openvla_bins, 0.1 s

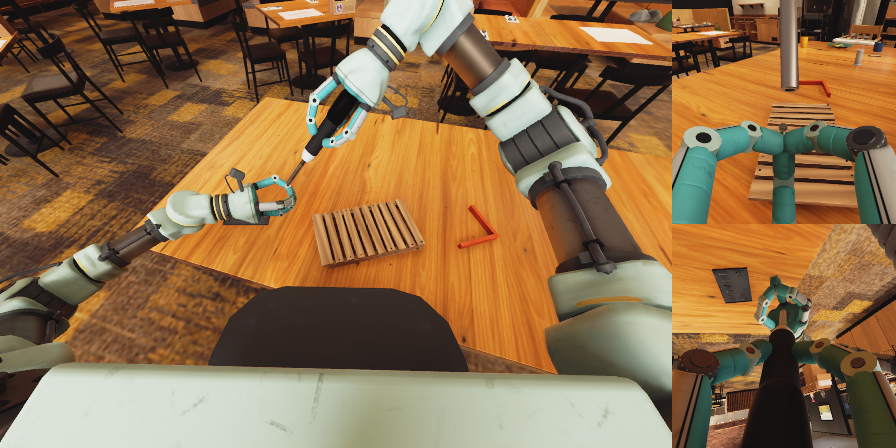R -22 -174 436, -61 60 51, -32 40 -86, 22, tips 0 -20 146, 14 8 146, -18 11 146. L -100 -68 552, 95 -18 25, 30 37 -88, 0, tips 0 7 133, 6 -5 133, -7 -4 133. Base. Camera 598, 0 -58 -81

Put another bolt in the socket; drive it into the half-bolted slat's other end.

122 129 126 133 134 118 13 128 128 128 128 128 128 128 128 128 128 128 128 128 128 128 0 128 128 128 128 128 128 128 128 128 128 128 128
